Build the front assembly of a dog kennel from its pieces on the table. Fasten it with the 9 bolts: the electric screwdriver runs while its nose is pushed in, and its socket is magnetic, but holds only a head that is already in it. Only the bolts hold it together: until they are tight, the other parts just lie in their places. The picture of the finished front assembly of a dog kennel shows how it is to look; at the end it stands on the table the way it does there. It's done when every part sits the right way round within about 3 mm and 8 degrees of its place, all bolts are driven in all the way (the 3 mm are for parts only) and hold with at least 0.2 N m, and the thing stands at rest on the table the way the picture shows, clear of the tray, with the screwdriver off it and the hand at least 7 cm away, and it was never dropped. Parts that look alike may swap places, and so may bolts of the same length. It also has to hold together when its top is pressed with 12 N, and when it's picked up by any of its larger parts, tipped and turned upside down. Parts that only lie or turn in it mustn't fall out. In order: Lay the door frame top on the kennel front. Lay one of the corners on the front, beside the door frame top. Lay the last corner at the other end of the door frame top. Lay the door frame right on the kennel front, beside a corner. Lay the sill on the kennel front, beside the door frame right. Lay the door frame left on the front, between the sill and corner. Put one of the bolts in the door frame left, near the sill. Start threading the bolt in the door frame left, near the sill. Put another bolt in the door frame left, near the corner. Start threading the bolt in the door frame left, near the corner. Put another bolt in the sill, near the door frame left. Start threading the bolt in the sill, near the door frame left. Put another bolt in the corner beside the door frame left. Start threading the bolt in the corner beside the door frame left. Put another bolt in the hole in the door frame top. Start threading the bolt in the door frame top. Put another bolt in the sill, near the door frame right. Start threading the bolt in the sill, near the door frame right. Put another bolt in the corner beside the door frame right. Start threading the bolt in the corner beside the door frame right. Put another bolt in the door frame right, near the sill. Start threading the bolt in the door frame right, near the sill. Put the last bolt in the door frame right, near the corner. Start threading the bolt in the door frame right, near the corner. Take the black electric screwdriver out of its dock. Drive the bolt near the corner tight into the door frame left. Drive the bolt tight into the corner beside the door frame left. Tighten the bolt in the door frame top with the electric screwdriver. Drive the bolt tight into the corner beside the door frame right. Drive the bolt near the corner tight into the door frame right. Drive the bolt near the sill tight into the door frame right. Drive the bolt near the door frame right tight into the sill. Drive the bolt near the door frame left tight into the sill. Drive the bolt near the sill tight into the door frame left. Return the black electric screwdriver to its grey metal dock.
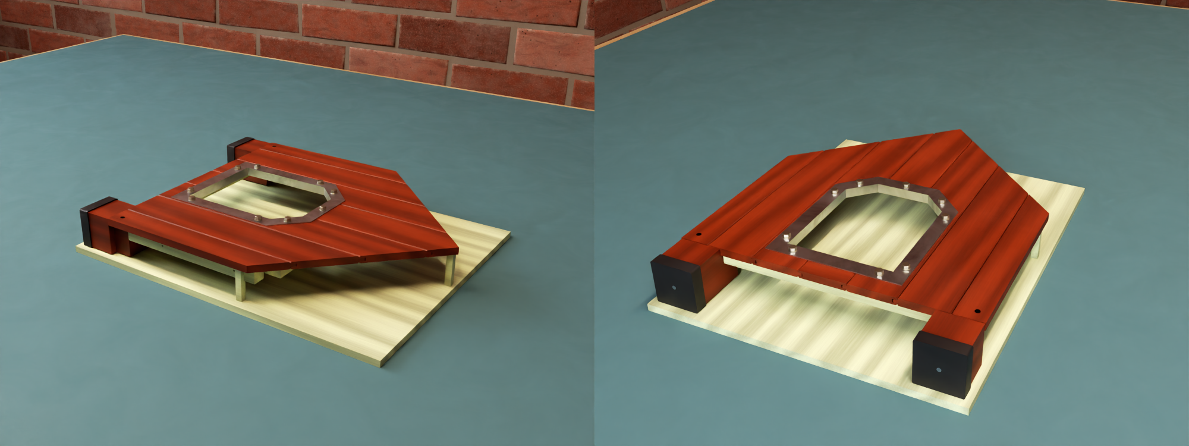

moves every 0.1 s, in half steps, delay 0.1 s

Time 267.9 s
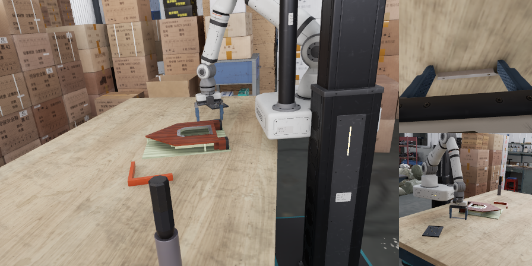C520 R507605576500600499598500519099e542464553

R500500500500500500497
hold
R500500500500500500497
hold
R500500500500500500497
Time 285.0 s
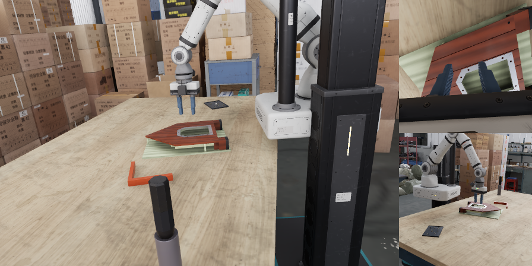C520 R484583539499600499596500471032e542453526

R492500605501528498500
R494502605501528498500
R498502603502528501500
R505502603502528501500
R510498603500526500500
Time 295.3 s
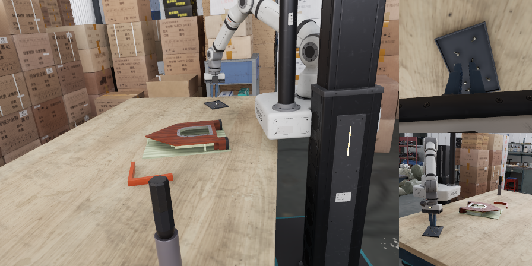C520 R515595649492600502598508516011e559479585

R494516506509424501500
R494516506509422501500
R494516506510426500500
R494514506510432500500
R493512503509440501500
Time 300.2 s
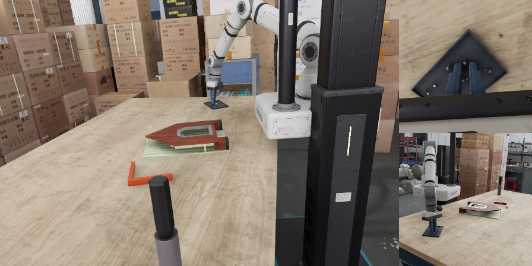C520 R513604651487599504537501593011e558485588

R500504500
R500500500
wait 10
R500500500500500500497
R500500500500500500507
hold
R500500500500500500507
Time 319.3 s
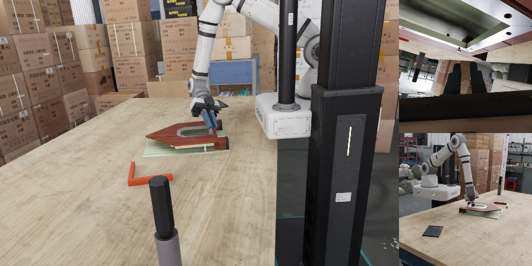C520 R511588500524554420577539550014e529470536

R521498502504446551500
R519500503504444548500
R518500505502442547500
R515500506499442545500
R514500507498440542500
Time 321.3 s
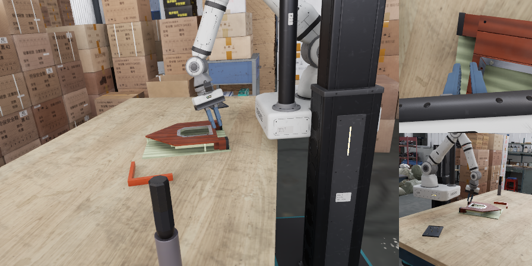C520 R513589506524596486408518465014e542451514

R482502498498430521500
R480502494500430522500
R480502491500430522500
R478502490499428519500
R478502490500428517500
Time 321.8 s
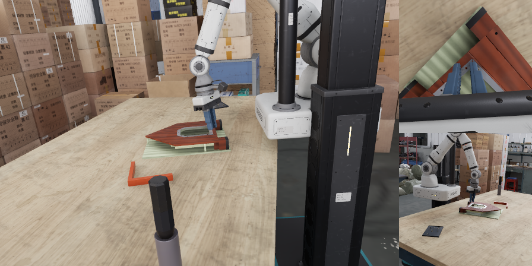C520 R508590504511599496447503415014e544449509

R481504489502438516500
R486506488503450514500
R491510492502466508500
R493512496499482504500
R496508499501494503500
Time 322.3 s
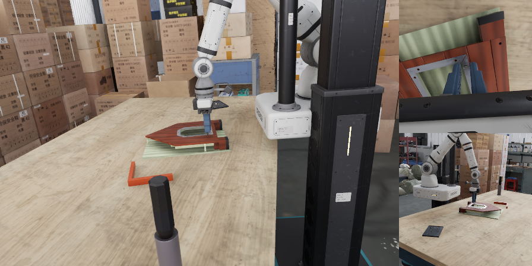C520 R504592502500600500492500400014e544450505

hold
R503500499500500500500
hold
hold
hold
hold
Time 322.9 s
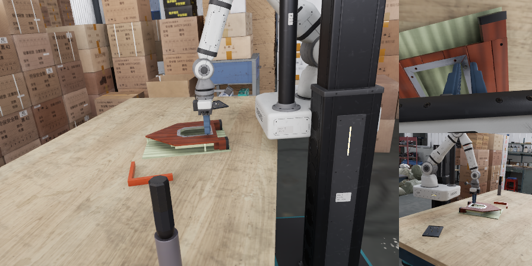C520 R504593502500600500492500400014e544450505

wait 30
R498502499
R497504501
R499506502
hold
R500504500
hold
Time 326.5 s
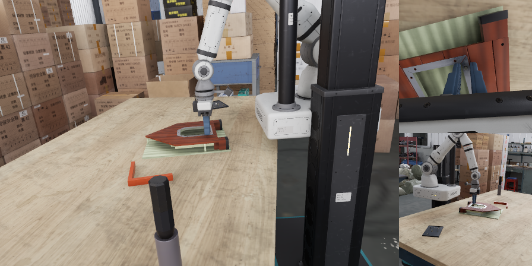C520 R504594502500600500492500400014e543451505

R500502500
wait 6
R500500500500500500486
hold
hold
hold
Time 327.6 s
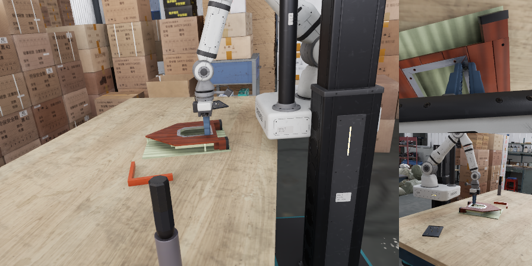C520 R504594502500600500492500400007e542451505

hold
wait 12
R502500501503500499500
R502502501504518498500
R503502499503556499500
R503502499500590500500
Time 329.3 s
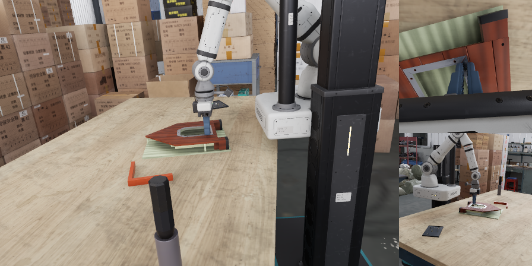C520 R504594502500600502487502401006e542451505

R501502498500604500500
R501502498499608497500
R501500498500608500500
R503500499500608500500
R500500500500608500500
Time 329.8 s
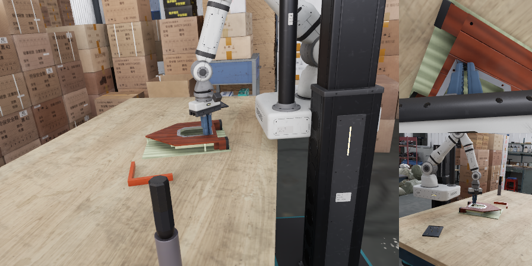C520 R503594502502600502414502448006e542451505

R500502500498606499500
R500502500500606500500
R500500500500606500500
R500500500500606500500
R500500500500606500500
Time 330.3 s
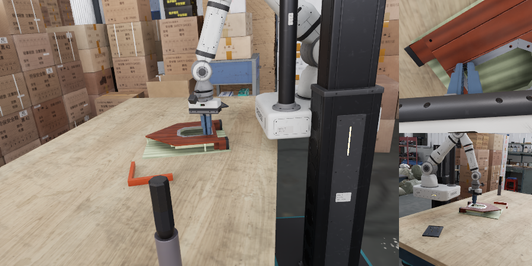C520 R503594502502600499414502551006e542451506

R500500500500606500500
R500500500500606500500
R500500500500608500500
R500500500500608500500
R500500500500606500500
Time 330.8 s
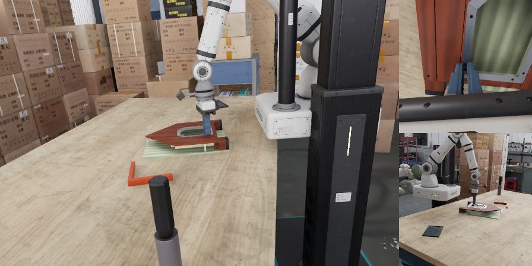C520 R504594502501600498495502600006e542451506

R500500500500606500500
R500500500500606500500
R500500500502606501500
R500500500502606501500
R500500500499606502500
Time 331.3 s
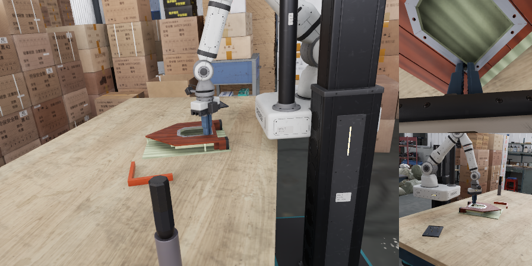C520 R504594502499600499573501568006e542451506

R500500500499608502500
R500500500500608500500
R500500500500606500500
R502500501500606500500
R502500501500606500500
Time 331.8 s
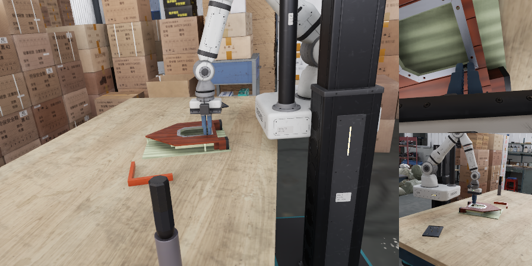C520 R504594502499600500597501477006e543451505

R502500501500606500500
R502500501500606500500
R502500501500590500500
R500502500500550500500
R500502500502516501500
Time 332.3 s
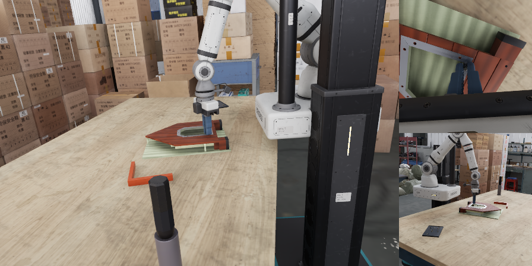C520 R504594502500600501535501406006e542451505

hold
R500502500500500500500
hold
hold
hold
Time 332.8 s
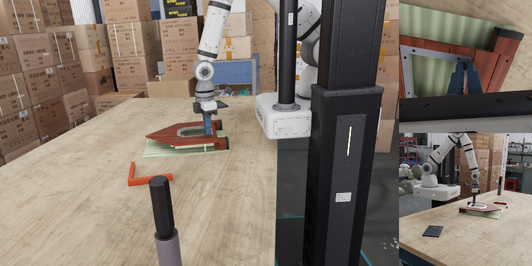C520 R504594502500600502532502405006e543451505

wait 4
R500500500
R500498500
R502498501500498500514
R503498499500500500508
R502498501500500500500
R500498500
hold
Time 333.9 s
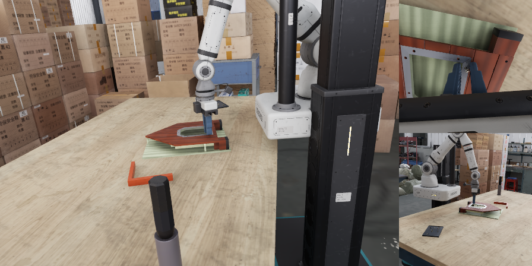C520 R505594502500600502532502405014e543451505

hold
hold
hold
hold
hold
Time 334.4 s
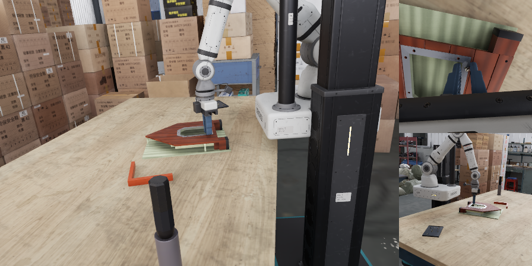C520 R504594502500600502533502405014e543451505

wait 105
R500496500
R500492500500500500503
R502486501498494499500
R506482502495486497500
R508484503492472494495
R512492503488460492500
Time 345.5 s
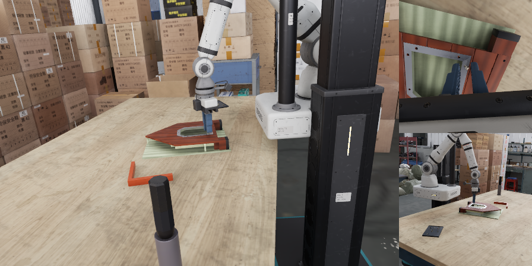C520 R505590502501600500539499408017e545448506

R512496501485450494500
R510496500481446497500
R508496498478444500500
R506498494476444503500
R501500491474446506500
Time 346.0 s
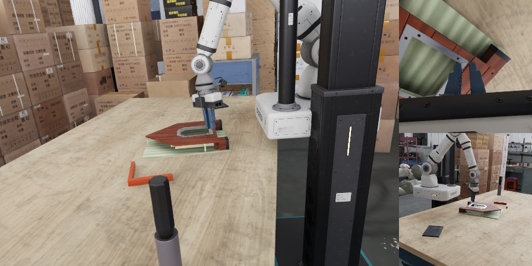C520 R508589502507599485576485437012e545449511

R497500491473446511500
R491500492474446516500
R487498494475448519500
R486500493477454523500
R485504494479458524500
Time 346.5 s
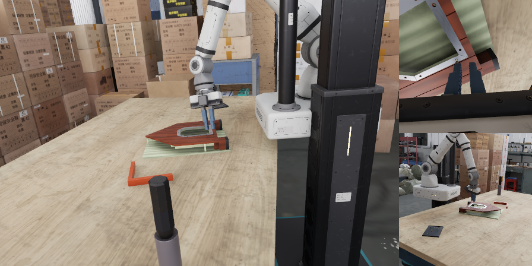C520 R506589500506594466598488483012e543451517

R488506497485468519500
R491506499492482512500
R496504499497492508500
R500502500
hold
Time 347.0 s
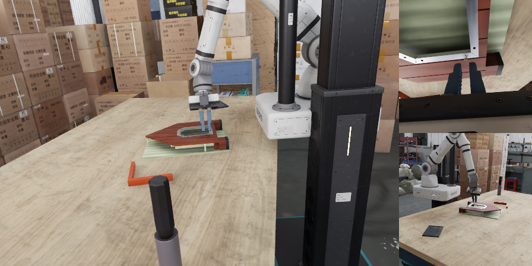C520 R503590499501591458600500503012e541453519

hold
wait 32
R500502500498502499500
R500504500498504499500
R500508500497506501500
R503510499496510499500
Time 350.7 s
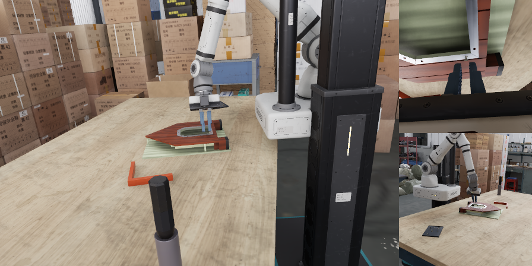C520 R503591499501591457600500502012e540453520

R502510501496510499500
R502508501497508501500
R500506500
R500502500500502500500
hold
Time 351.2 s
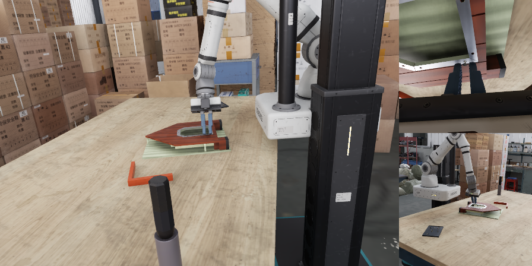C520 R504593499498589455600500495012e539455521

hold
hold
hold
hold
hold
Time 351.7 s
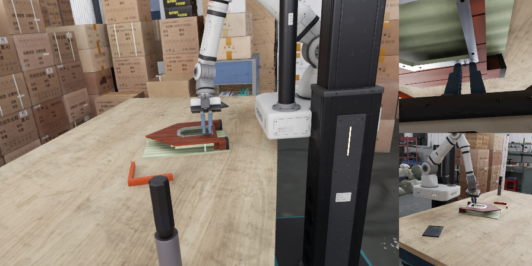C520 R504593500498589455600500495012e539455521

R500498500
hold
hold
R501500498
hold
hold
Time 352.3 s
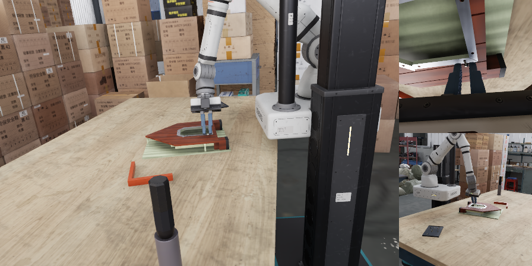C520 R504593499498589455600500495012e539454521

hold
hold
hold
hold
R501500503
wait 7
R500500500500500500497
hold
R500500500500500500507
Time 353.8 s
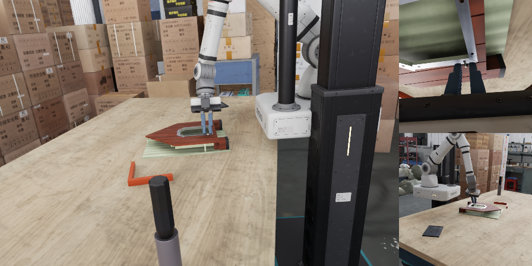C520 R504593500498589455600500495009e539454521

R500498500500500500497
hold
hold
R500500500500500500507
hold
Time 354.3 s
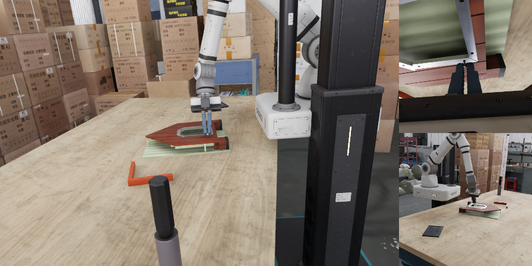C520 R504593500498589455600500495000e539454521

R500500500500500500497
R500502500500500500497
hold
hold
hold
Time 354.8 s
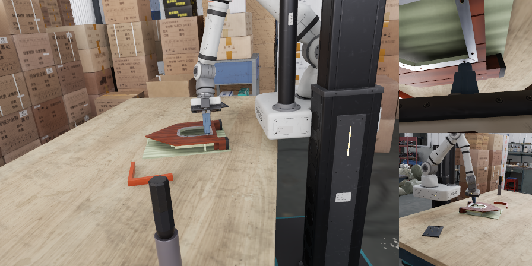C520 R504593500498589455600500495000e539454521

hold
hold
hold
hold
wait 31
R500498500
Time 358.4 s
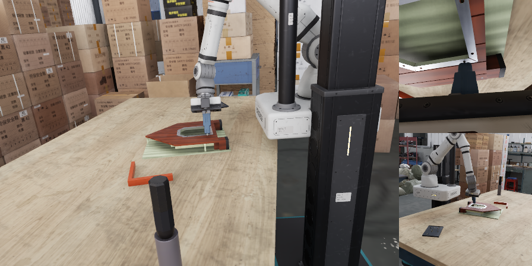C520 R504593500498589455600500495000e539454521

R500496500
R500492500500500500514
R500488500
R500488500
R501490498
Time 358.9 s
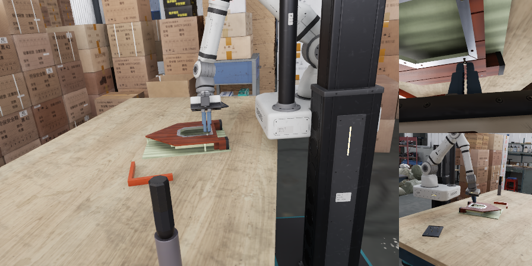C520 R504591500498589455600500495013e541453521

R501494498
hold
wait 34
R500498500500500500497
R508498498503498495500
R517500497509496490500
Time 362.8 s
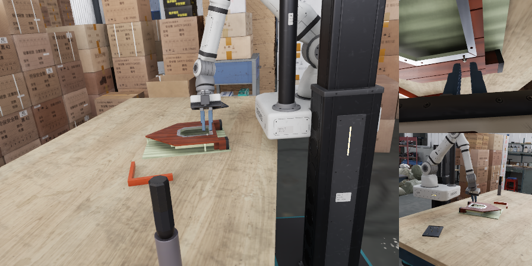C520 R504590500498590455600499495011e541452520

R526502498517496485500
R531502501526496484500
R527502504534494485500
R517502507539494488500
R502504508543496498500
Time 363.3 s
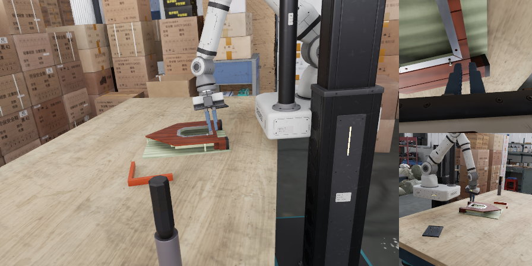C520 R511591500512596476599487498011e543450511

R488504507543498505500
R478502500537498510500
R472500495530498516500
R473500494522498515500
R478500490513498513500
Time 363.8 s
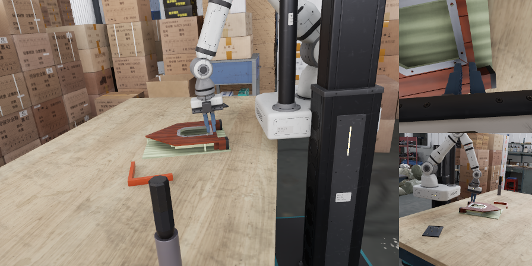C520 R507591500507600507600493497011e544450502

R487500494506500509500
hold
hold
hold
hold
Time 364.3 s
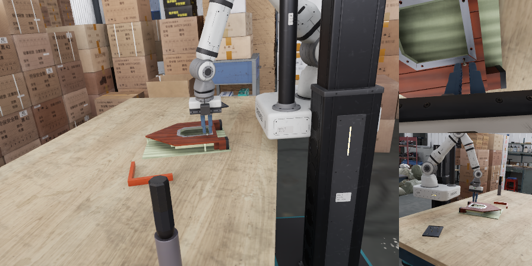C520 R504591499500599513600500497011e544450499

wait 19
R498502499500498500500
R497506498501496498500
R498510499
R500512500
R500510500
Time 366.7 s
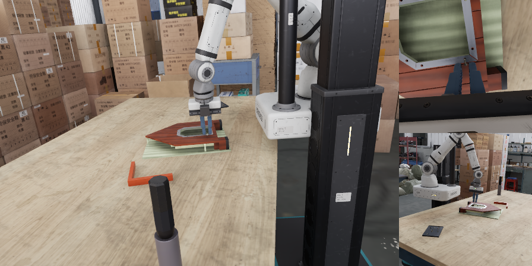C520 R504592499501599513600499499011e543451499

R500506500
R498504499
R500506500
R500506500
R500500500
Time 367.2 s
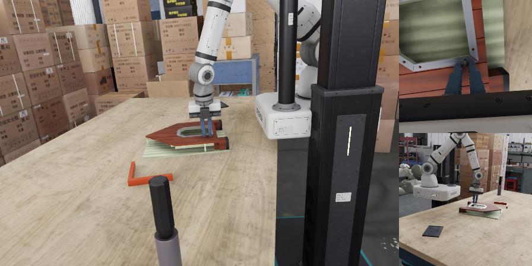C520 R504594499501599513600499499011e542452498

hold
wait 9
R502502501500500500497
hold
hold
R503502499500500500497
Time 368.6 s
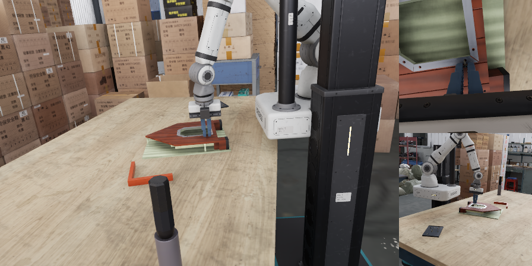C520 R504594499501599513600499499007e542452498

hold
hold
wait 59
R500500500
R500494500
R499486502
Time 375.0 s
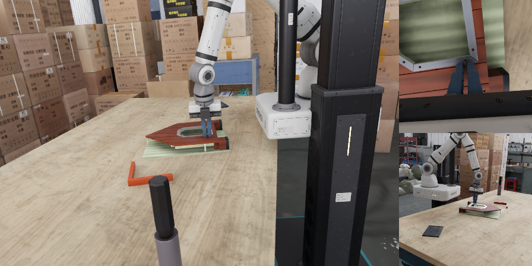C520 R504594499501599514600499499006e542452498

R496476507
R487470515500504500500
R474470531500508500500
R460474548502512501500
R451482566502514501500
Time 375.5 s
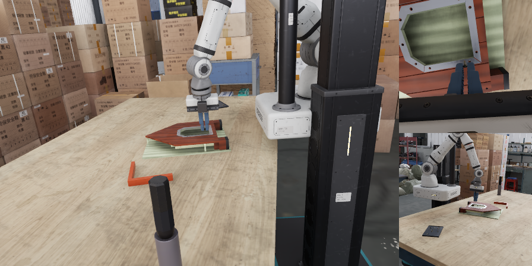C520 R500588503501599513600500495006e545449503

R446490580502516501500
R447496590501518498500
R451500595503518499500
R454502600502518501500
R461500601502518501500
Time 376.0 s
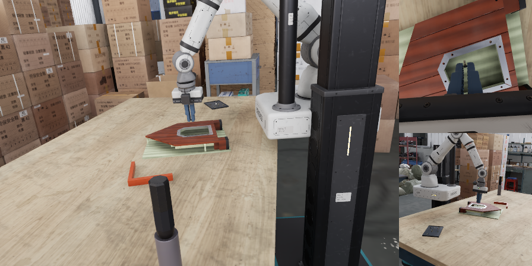C520 R488586523503599514598499481006e540453513

R467500603502518501500
R473500605502518501500
R479498606500518500500
R483498607500518500500
R489500606502516501500
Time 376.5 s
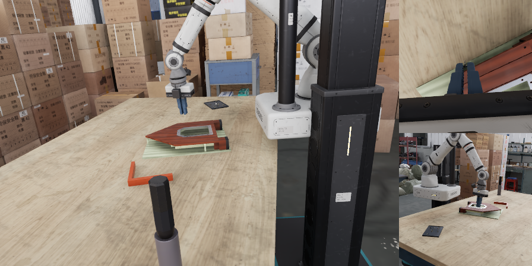C520 R479586554506599513593499463006e536460531

R494500605503516499500
R500498607503516499500
R505500607500516500500
R510502606500516500500
R516502605502516501500
